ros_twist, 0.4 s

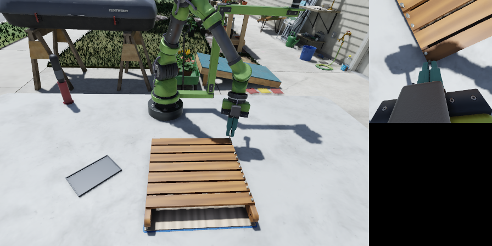R 262 247 75, 28 -8 -96, -26 -96 0, 6. Camera 838 10 551, -80 8 -60, 7 100 5

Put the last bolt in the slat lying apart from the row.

twist: {linear: {x: 0.000, y: 0.000, z: -0.007}, angular: {x: 0.00, y: 0.00, z: 0.00}}
gripper: {position: 0.000}
